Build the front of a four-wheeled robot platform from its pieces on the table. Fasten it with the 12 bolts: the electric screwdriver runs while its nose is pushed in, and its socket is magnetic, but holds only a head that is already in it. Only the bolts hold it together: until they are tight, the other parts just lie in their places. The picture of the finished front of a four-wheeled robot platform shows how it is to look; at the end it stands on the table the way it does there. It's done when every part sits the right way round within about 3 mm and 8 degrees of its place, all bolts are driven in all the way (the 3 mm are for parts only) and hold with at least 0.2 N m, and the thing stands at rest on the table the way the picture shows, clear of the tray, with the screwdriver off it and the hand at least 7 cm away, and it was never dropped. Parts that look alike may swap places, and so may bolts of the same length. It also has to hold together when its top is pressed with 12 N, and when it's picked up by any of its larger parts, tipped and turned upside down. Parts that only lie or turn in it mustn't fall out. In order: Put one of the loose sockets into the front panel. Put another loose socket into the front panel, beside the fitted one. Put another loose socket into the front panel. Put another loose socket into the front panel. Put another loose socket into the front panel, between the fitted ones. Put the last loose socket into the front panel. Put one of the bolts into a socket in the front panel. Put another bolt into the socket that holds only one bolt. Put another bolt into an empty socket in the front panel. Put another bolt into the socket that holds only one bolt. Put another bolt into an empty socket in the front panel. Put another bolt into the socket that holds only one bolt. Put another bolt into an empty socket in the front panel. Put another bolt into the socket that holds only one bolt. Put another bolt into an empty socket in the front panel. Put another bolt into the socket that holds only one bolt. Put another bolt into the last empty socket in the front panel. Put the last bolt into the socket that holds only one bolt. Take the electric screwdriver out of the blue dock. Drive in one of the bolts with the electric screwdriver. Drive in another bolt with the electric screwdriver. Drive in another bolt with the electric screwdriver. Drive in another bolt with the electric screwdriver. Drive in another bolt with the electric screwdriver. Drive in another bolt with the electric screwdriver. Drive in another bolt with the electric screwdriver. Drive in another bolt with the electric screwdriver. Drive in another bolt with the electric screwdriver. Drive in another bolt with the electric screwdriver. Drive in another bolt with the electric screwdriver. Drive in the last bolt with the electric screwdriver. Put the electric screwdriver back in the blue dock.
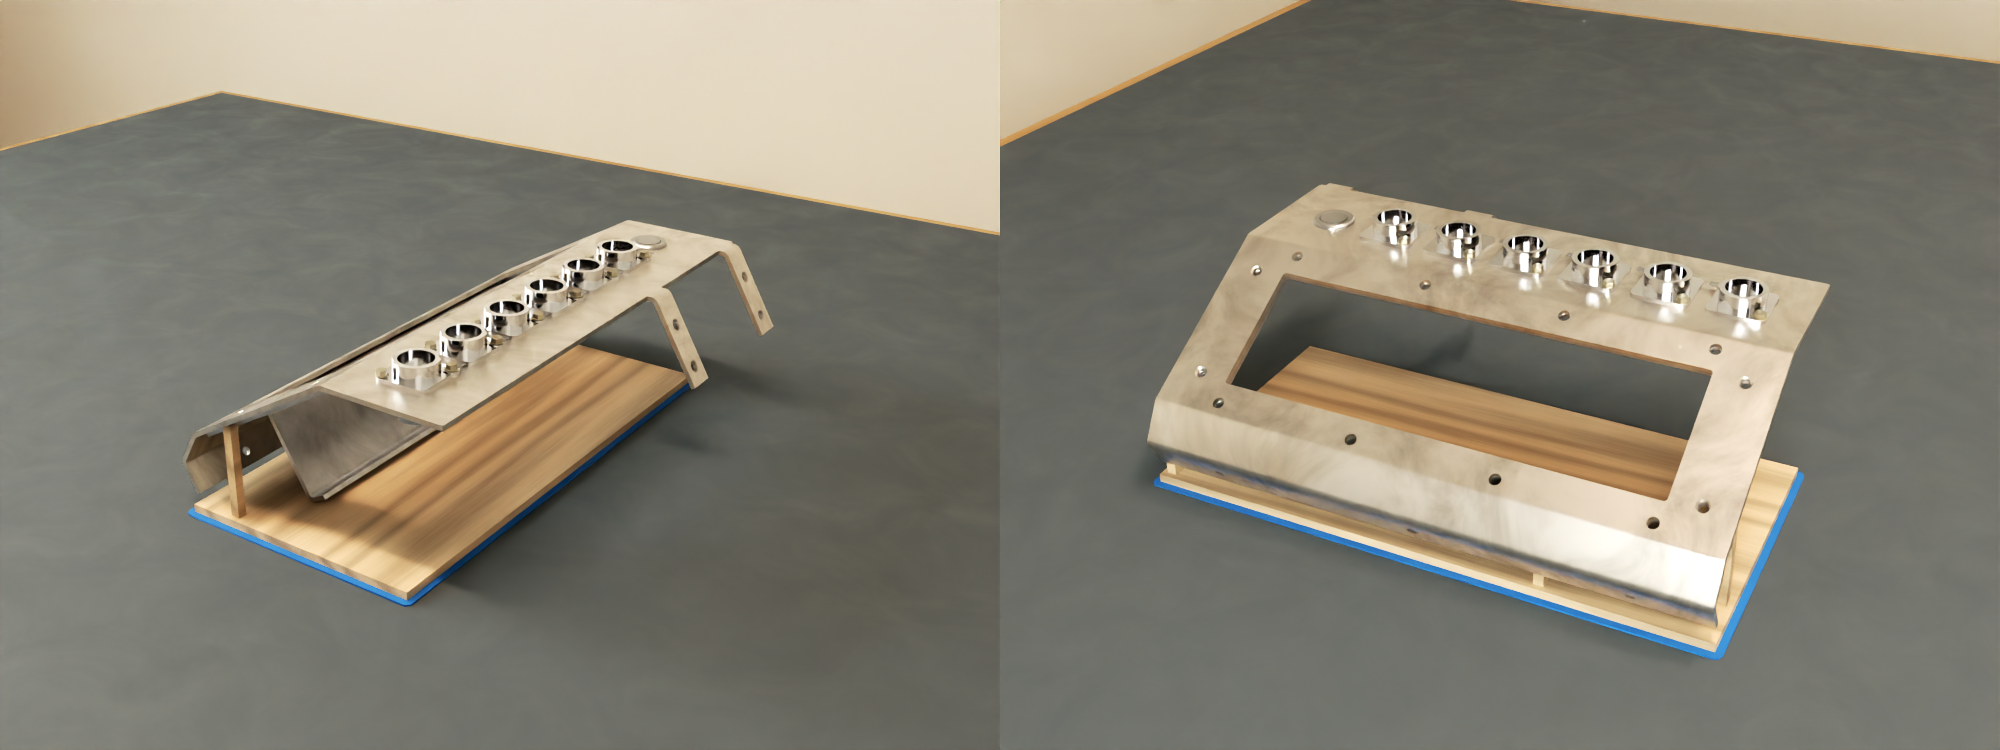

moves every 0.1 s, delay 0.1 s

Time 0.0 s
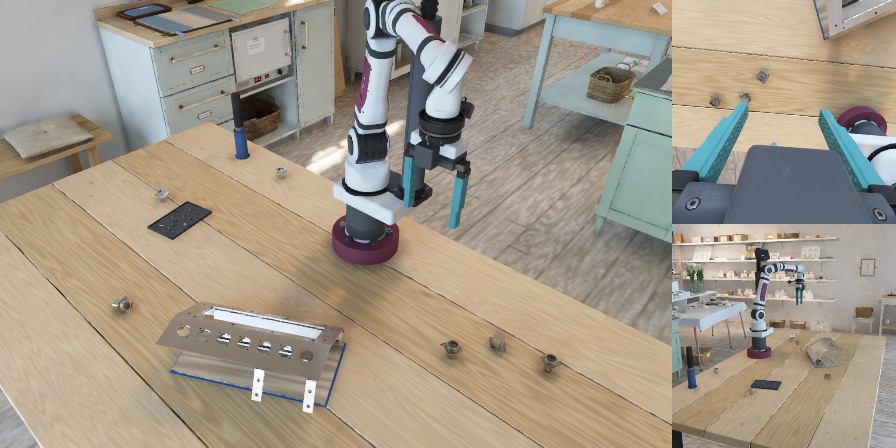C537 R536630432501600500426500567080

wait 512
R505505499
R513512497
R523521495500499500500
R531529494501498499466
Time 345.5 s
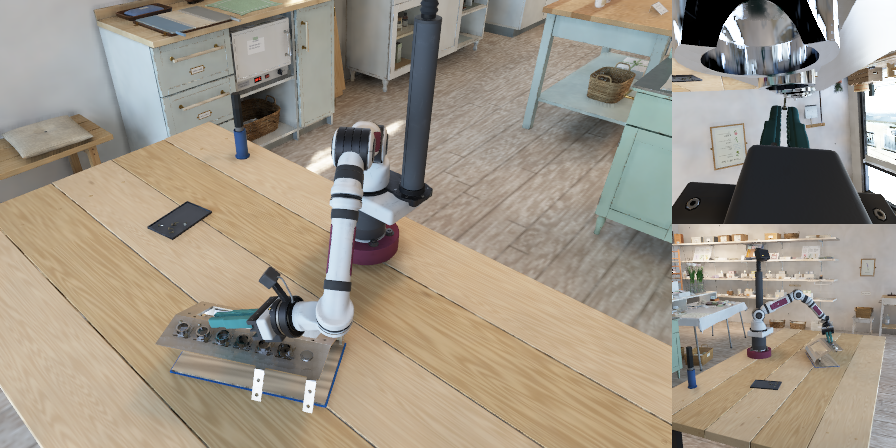C537 R440680419413538531461484409006

hold
hold
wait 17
R500501500
R501503500
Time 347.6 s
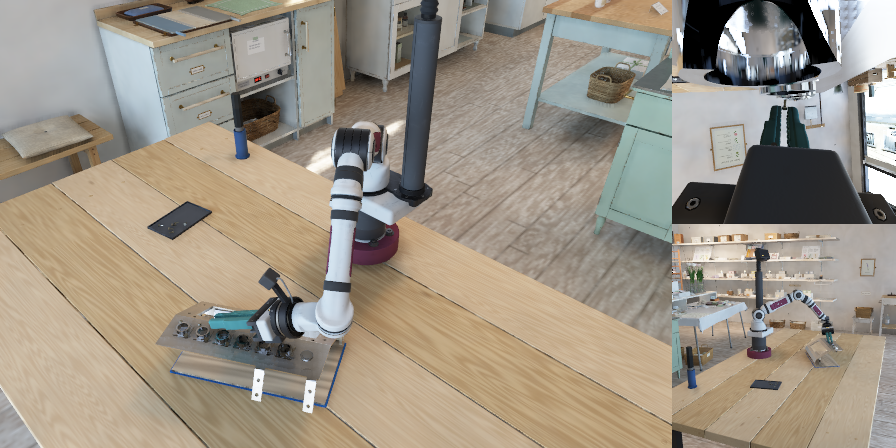C537 R440680419413538531461484409006

R501504500
R501504500
R501503500
R500503500
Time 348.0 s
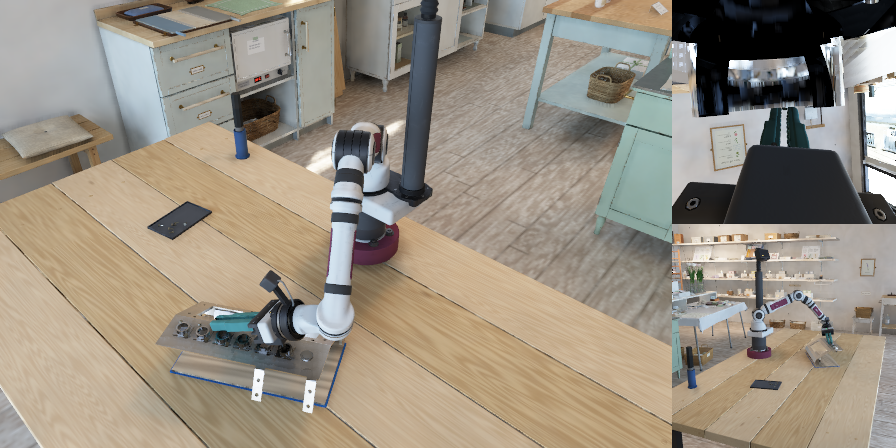C537 R440681419413538531461484409006

R500503500
R499503500
hold
hold
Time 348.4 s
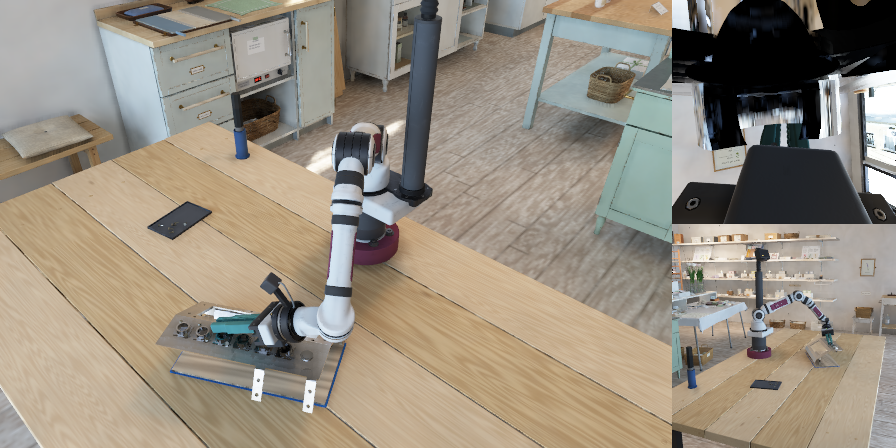C537 R440682419413538531461484409006

R499501501
hold
hold
R499501501500500500514
R499500501500500500504
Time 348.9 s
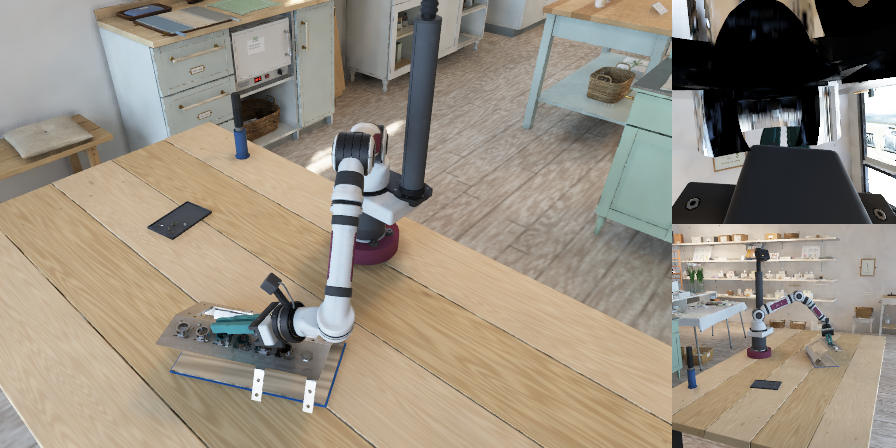C537 R440683419413538531461484409006

R499500501
hold
hold
hold
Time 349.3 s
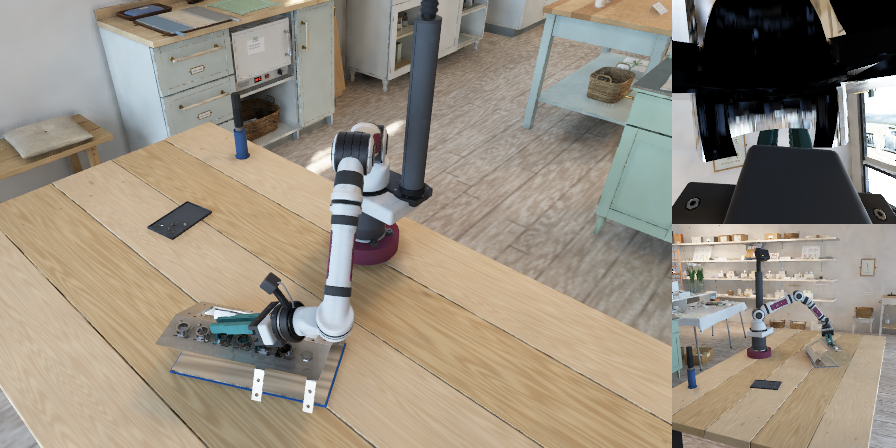C537 R440683419413538531461484409010

hold
hold
hold
hold
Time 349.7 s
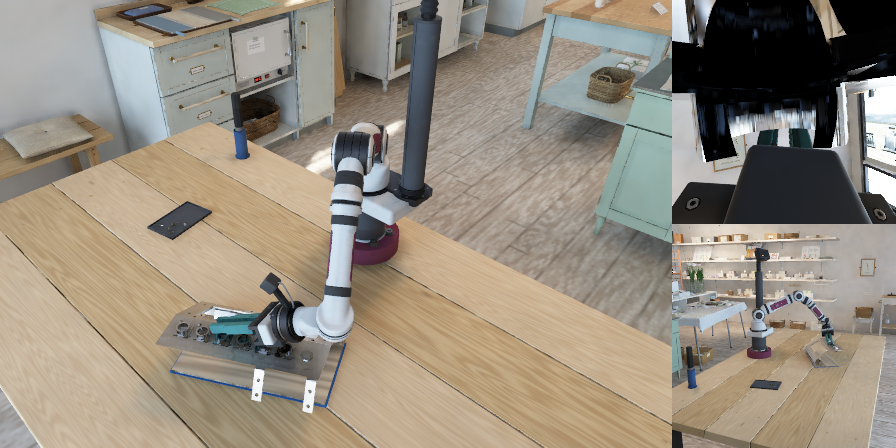C537 R440683419413538531461484409010

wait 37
R500499500
R501492503500501500500
R501484507500502500500
R495484522498507499500
R486489537495512498500
